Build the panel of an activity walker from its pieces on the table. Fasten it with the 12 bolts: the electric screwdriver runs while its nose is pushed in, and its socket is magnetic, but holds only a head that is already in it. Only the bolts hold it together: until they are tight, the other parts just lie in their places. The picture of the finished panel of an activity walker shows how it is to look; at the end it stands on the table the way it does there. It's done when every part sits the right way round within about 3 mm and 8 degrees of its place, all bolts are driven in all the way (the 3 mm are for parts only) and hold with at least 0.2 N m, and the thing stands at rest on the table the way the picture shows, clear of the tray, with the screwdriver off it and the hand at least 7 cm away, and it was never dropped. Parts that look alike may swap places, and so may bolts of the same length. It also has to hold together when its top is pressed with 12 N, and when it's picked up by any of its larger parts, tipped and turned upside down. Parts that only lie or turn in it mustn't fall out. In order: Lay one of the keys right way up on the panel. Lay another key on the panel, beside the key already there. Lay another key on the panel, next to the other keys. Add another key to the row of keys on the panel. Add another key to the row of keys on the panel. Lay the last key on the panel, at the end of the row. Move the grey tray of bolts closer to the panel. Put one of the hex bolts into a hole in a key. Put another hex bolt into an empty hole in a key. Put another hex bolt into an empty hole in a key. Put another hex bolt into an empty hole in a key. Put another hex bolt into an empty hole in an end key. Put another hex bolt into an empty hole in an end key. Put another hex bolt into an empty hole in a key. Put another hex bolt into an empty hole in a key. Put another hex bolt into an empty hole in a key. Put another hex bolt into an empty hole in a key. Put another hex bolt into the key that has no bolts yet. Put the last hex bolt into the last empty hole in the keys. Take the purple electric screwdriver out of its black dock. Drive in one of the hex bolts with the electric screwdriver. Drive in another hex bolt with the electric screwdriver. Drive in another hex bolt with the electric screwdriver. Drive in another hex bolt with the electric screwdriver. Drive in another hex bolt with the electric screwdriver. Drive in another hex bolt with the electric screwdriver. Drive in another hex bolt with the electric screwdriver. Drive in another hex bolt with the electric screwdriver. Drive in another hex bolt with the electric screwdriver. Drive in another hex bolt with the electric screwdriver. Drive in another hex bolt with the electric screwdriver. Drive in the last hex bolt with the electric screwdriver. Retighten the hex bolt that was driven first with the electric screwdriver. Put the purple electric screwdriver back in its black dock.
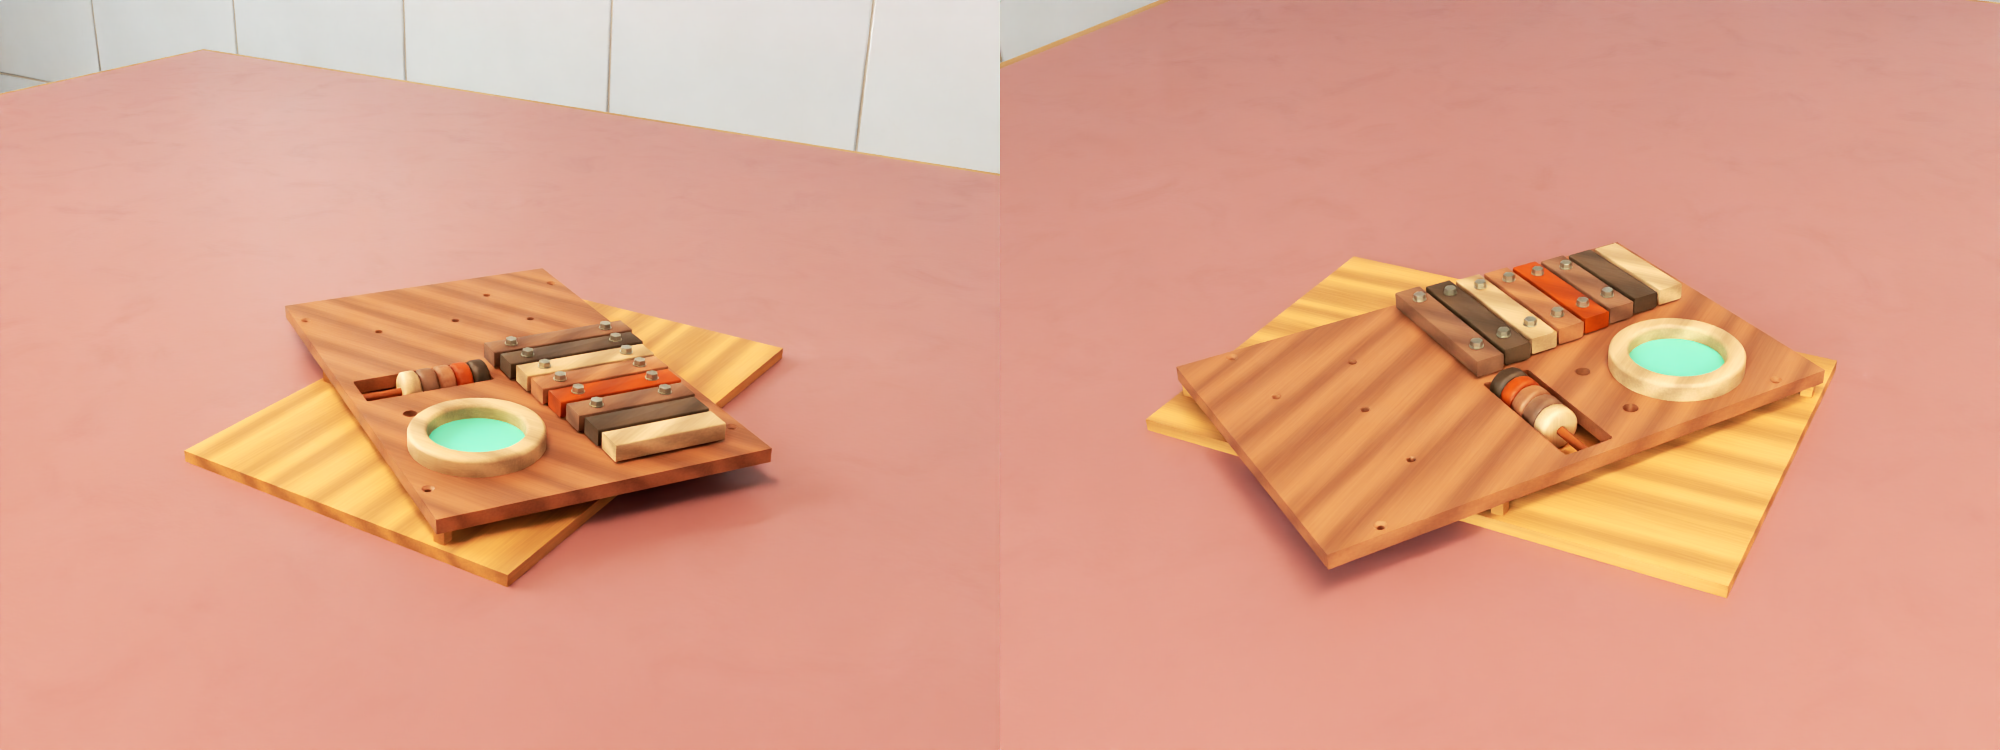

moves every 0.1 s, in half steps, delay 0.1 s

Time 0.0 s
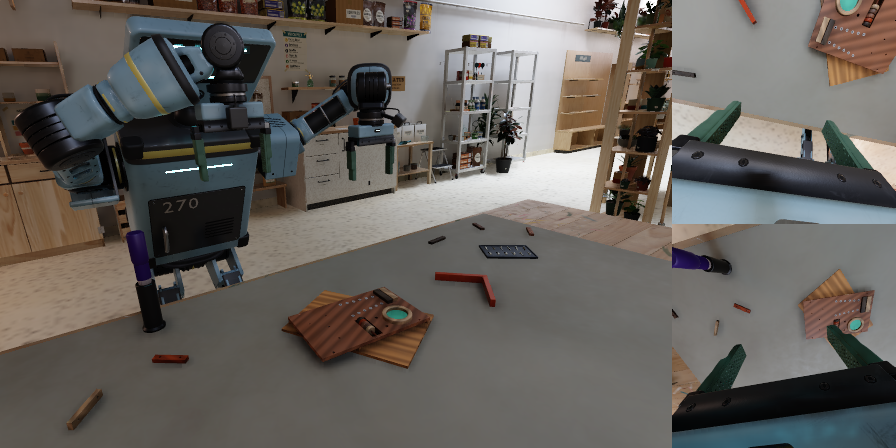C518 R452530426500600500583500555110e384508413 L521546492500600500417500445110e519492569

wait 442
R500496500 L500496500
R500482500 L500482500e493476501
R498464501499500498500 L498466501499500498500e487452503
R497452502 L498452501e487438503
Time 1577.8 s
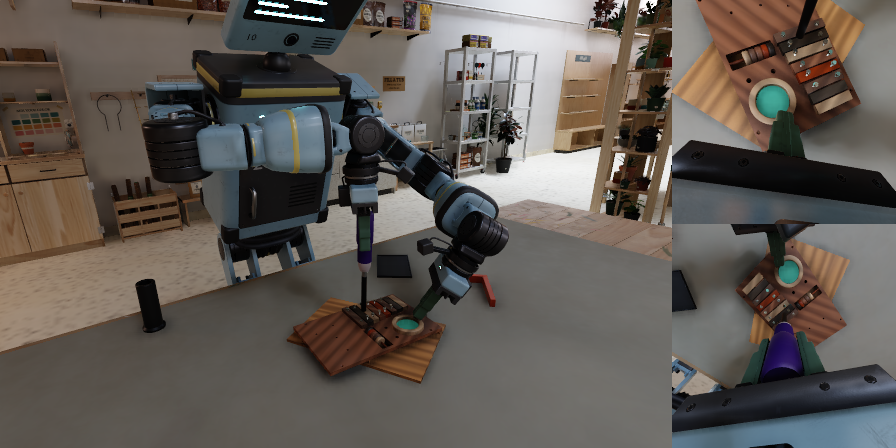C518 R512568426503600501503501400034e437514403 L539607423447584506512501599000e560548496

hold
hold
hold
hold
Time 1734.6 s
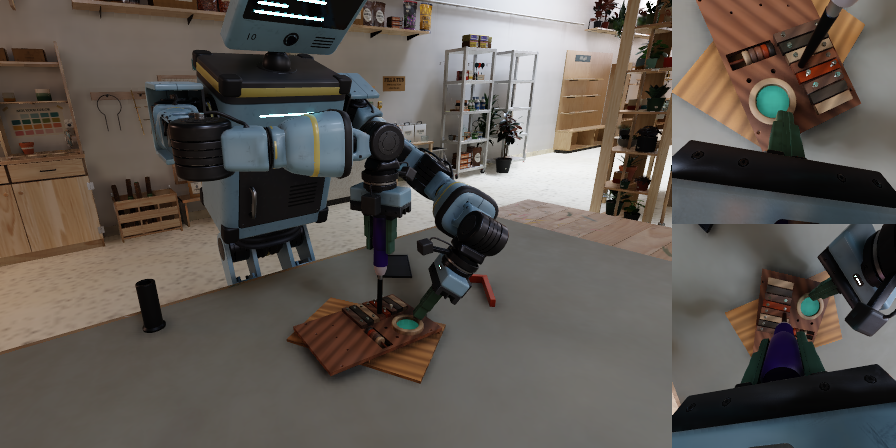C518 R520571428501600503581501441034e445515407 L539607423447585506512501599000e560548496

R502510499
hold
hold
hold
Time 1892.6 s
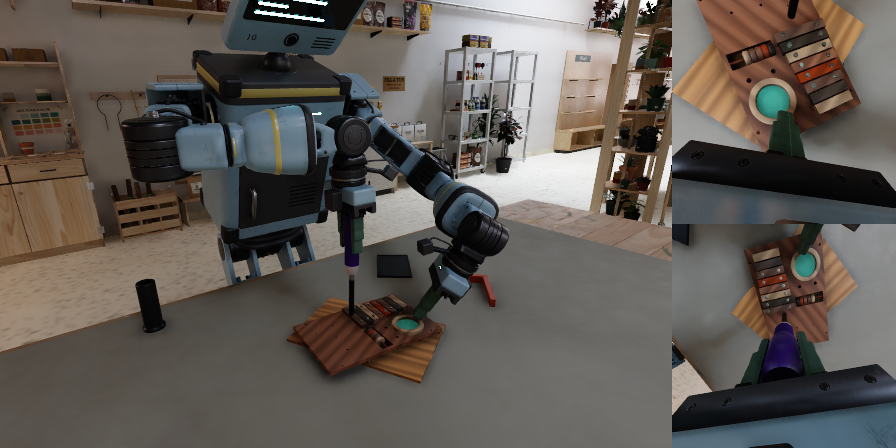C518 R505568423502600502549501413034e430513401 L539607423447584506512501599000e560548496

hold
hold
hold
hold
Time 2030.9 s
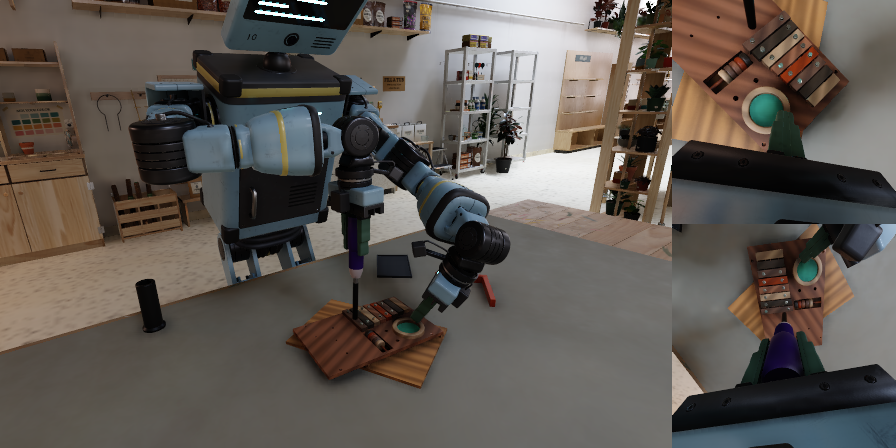C518 R507568420500600500557500418034e432514401 L537607421453585525547500588000e540536476

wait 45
R503500498
R508502497
R510506497
R513508494
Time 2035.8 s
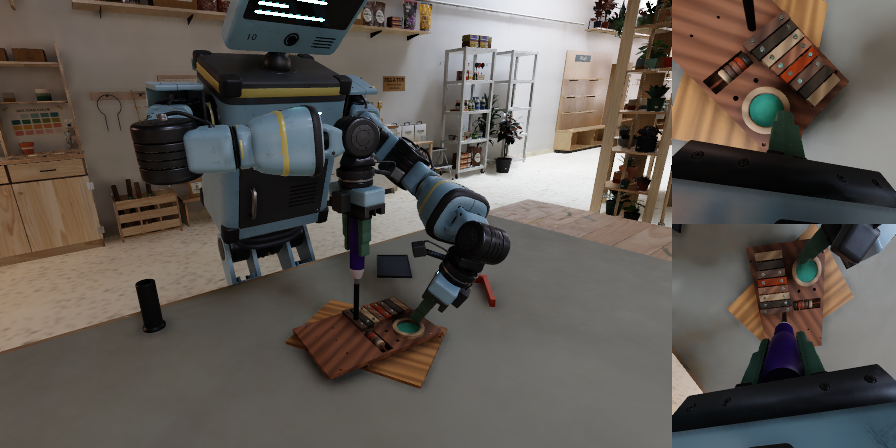C518 R508569420500600500557500418034e434515402 L537607421453585525547500588000e540536476

R512508493
hold
R502504499
hold
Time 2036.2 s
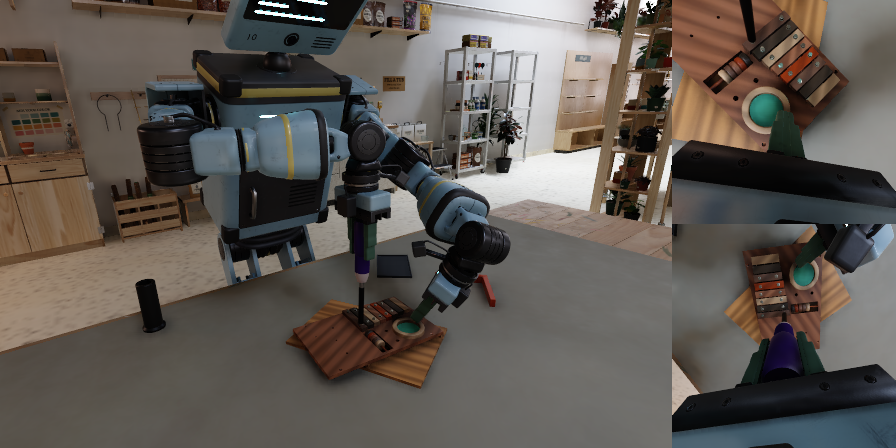C518 R510570419500600500557500418034e435515402 L537607421453585525547500588000e540536476

R502506499
hold
hold
hold
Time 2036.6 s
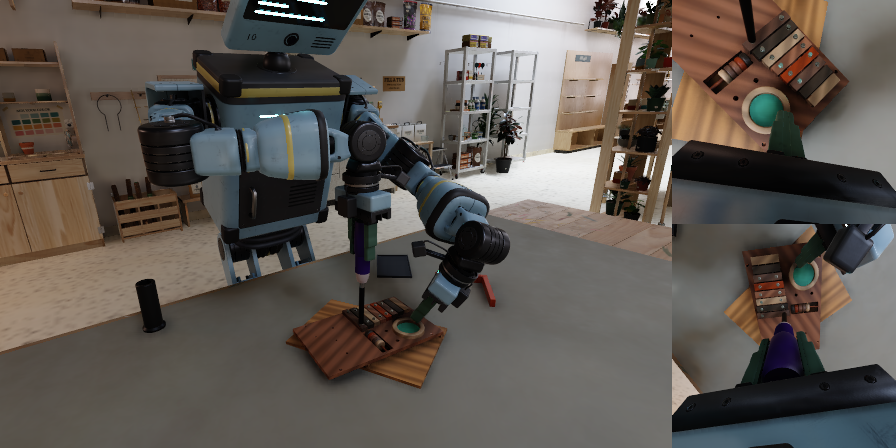C518 R510570419500600500557500418034e435515403 L537607421453585525547500588000e540536476

hold
hold
hold
hold
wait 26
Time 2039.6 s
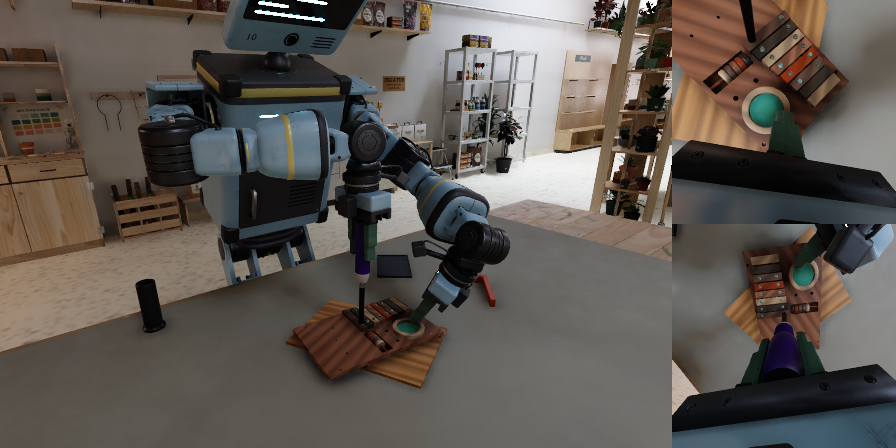C518 R510570419500600500557500418034e435515402 L537607421453585525547500588000e540536476

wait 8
R500502500
R500496500
R500496500
hold
hold
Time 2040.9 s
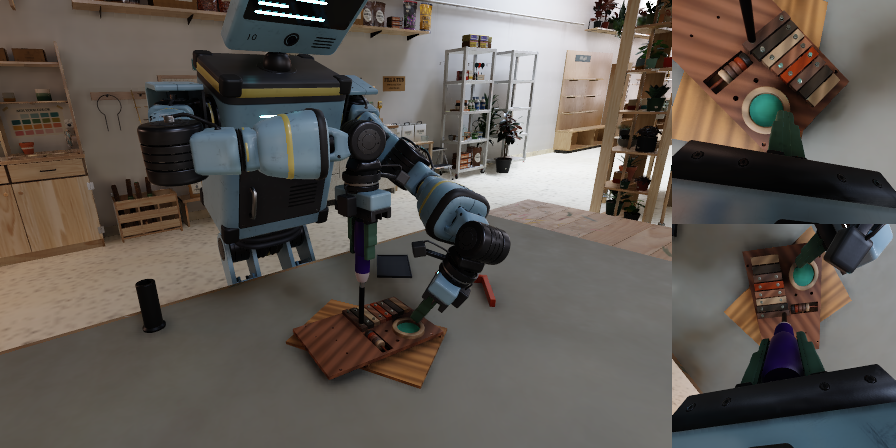C518 R510570419500600500557500418034e435515402 L537607421453585525547499588000e540536476

hold
R500502500
hold
R501502502
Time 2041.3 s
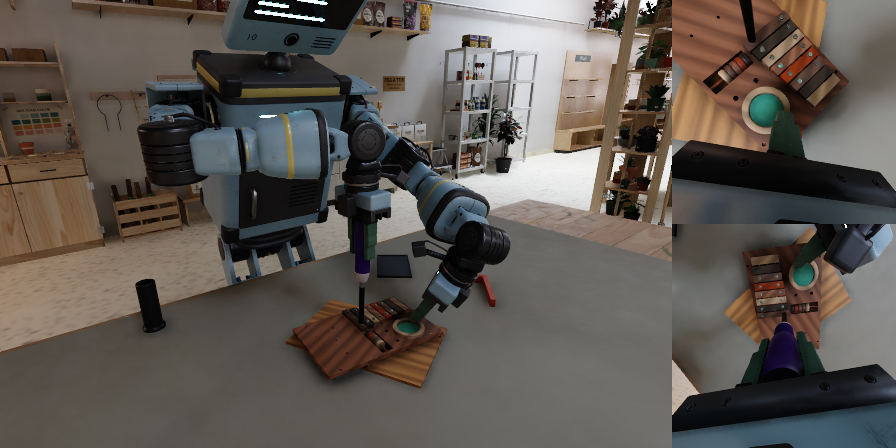C518 R510570419500600500557500418034e435515402 L537607421453585525547500588000e540536476

hold
hold
hold
hold
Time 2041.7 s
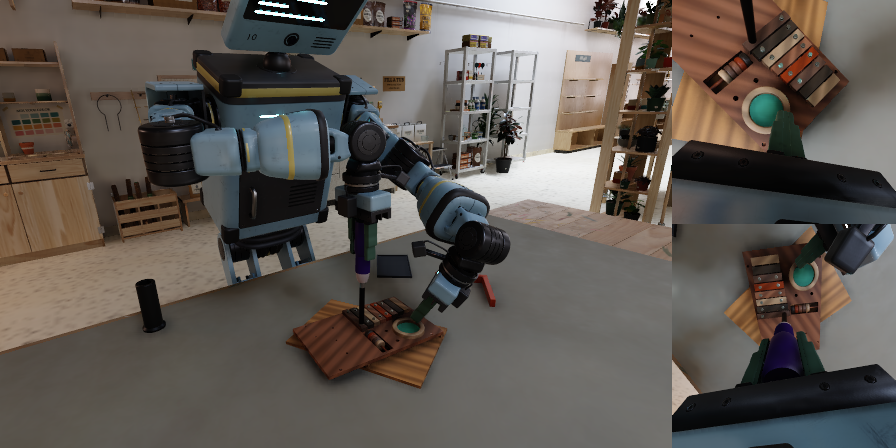C518 R510570419500600500557500418034e435515402 L537607421453585525547500588000e540536476

hold
hold
hold
hold
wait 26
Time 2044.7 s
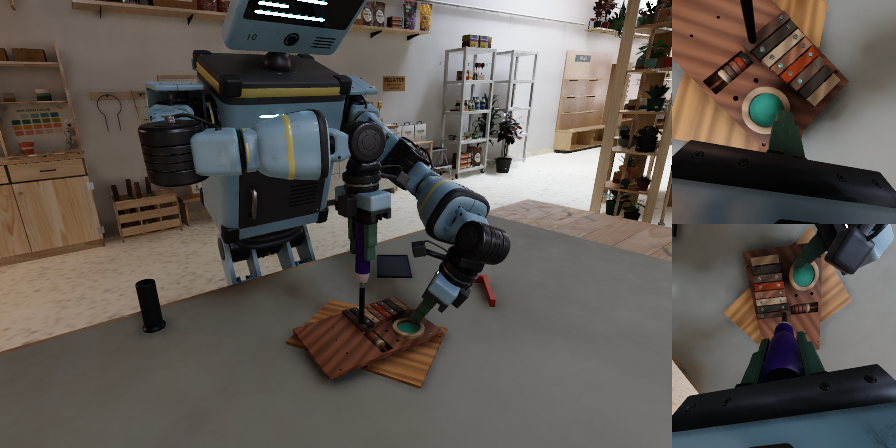C518 R510570419500600500557500418034e435515402 L537607421453585525547500588000e540536476

hold
hold
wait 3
R500498500
R500496500
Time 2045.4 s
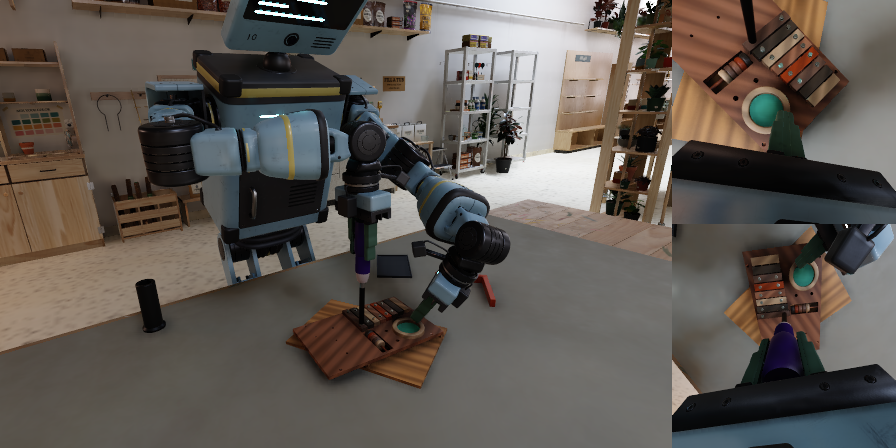C518 R510570419500600500557500418034e435515402 L537607421453585525547500588000e540536476

Re500492500
R500498497 Le497500500
hold
R500502500
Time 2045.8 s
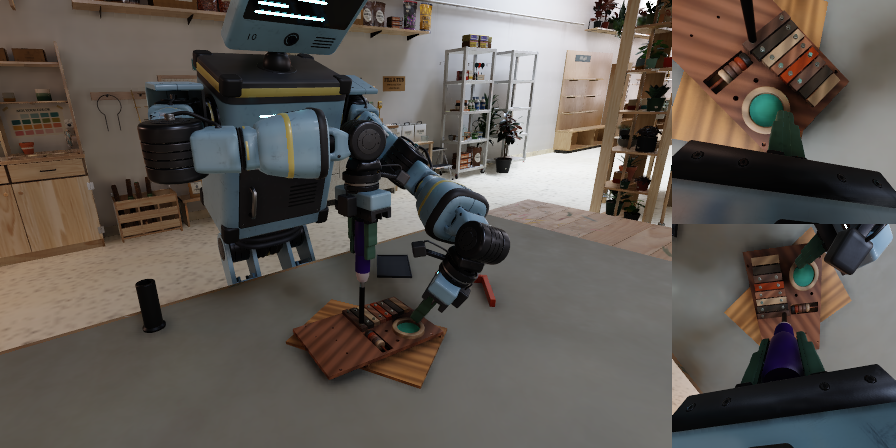C518 R510570419500600500557500418034e435515402 L537607421453585525547500588000e539536476

hold
R500502500
hold
hold
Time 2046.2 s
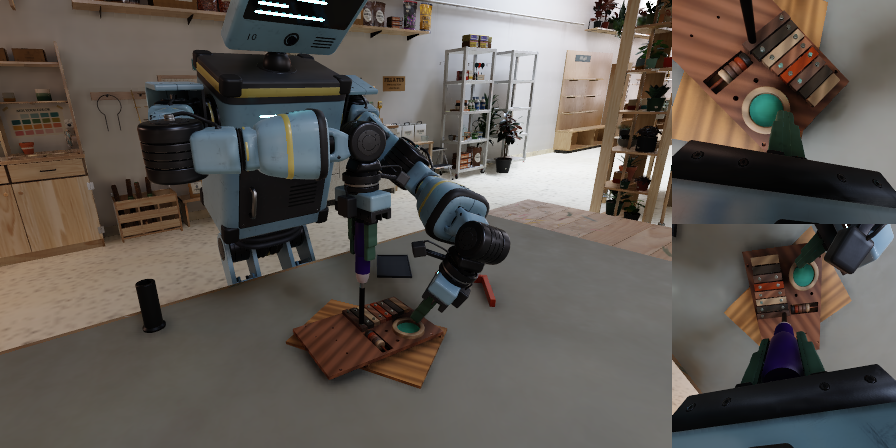C518 R510570419500600500557500418034e435515402 L537607421453585525547500588000e539536476

hold
hold
hold
hold
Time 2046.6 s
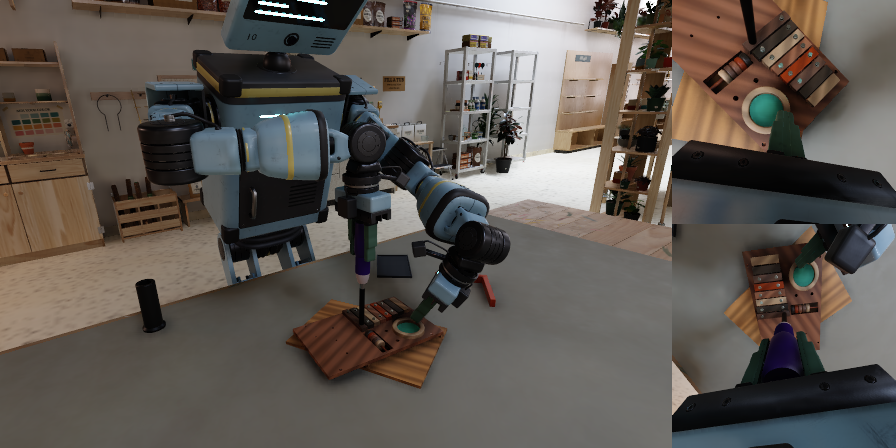C518 R510571419500600500557500418034e435515402 L537607421453585525547500588000e539536476

hold
hold
hold
hold
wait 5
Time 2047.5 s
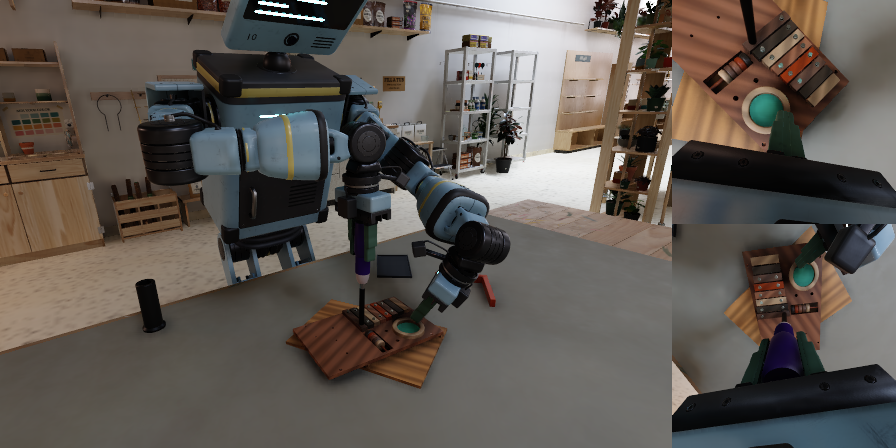C518 R510571419500600500557500418034e435515402 L537607421453585525547500588000e539536476

hold
hold
hold
hold
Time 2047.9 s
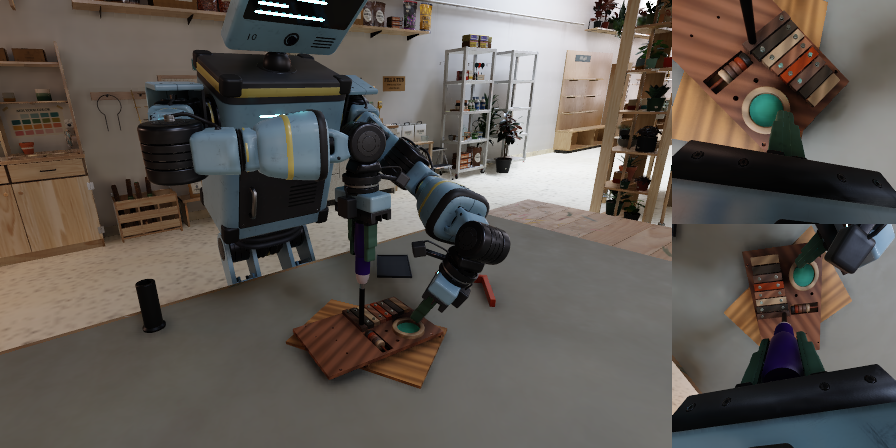C518 R510571419500600500557500418034e435515402 L537607421453585525547500588000e539536476

hold
hold
hold
hold
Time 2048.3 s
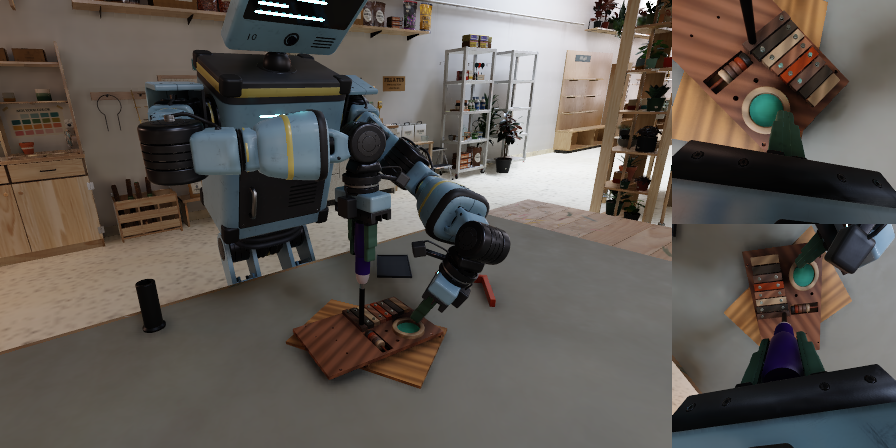C518 R510571419500600500557500418034e435515402 L537607421453585525547500588000e539536476

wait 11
R500498500500498500500
R500500500500486500500
R500500500500480500500
R500502500500498500500
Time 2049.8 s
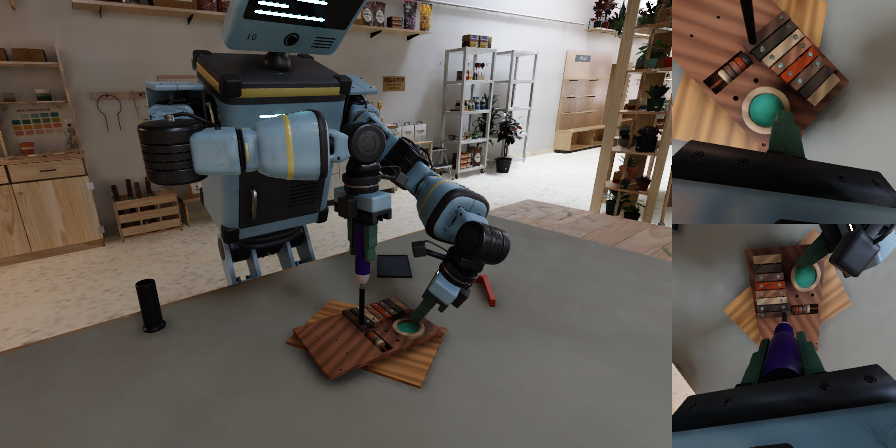C518 R510571419500600500564500423034e435515402 L537607421453585525547500588000e539536476

R500502500500520500500
R502502499500530500500
R500502497500528500500
R500502497500518500500
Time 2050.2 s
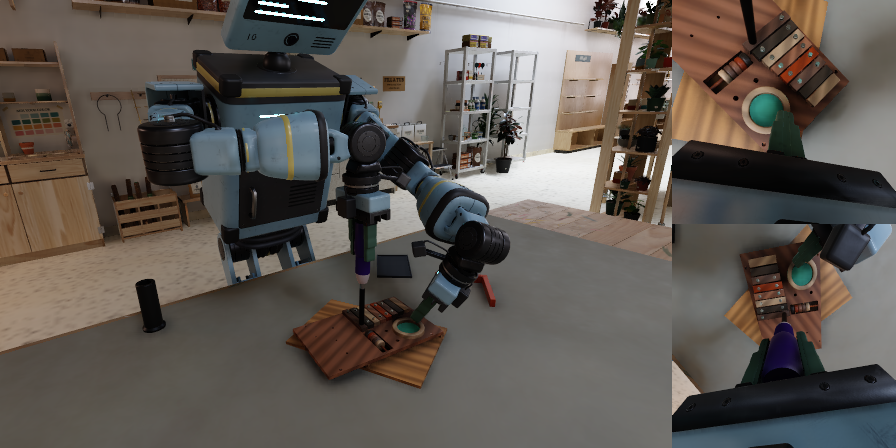C518 R510571419500600500549500413034e435515402 L537607421453585525547500588000e539536476

hold
R500502500
hold
hold
